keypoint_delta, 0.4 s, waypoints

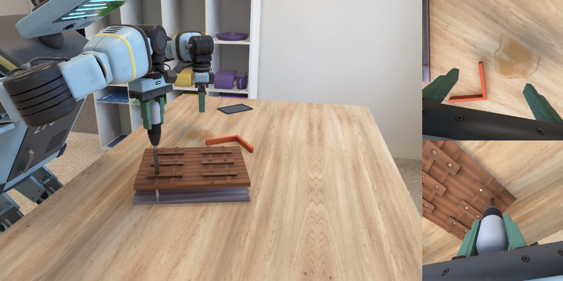R -151 309 887, 0 100 0, -57 0 -82, 36. L -37 376 1275, -1 100 0, -5 0 100, 110. Base. Camera 1286, 0 38 93, 100 1 0

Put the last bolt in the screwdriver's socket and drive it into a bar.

R522481501480500471520500529 L499499500502499504502499495 B500500500
